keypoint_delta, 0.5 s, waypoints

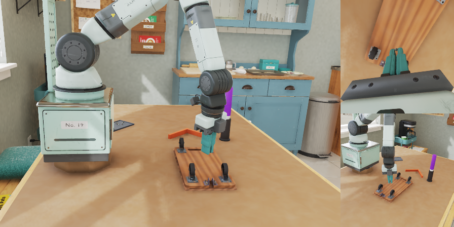R 133 357 914, -2 99 17, 73 -10 68, 6. Camera 453, 1 26 97, 100 -4 0

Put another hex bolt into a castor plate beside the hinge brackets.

R471534426500501490501506464
